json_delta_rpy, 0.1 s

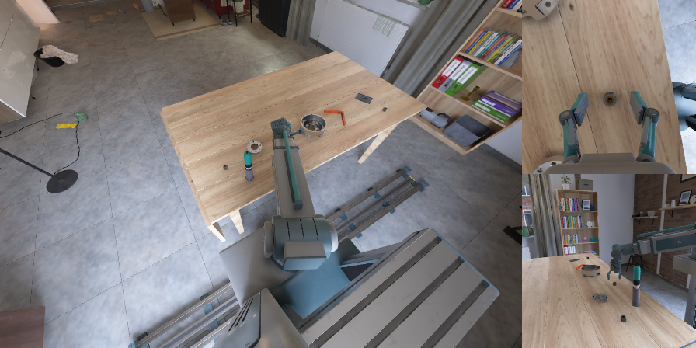R 481 -326 56, -8 -37 -93, -98 19 1, 69. Base. Camera 14 136 844, 45 -26 -85, -50 -87 0

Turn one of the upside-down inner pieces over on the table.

{"arm": {"position": {"x": -0.1, "y": 0.2, "z": -1.3}, "grip": 0.76}}
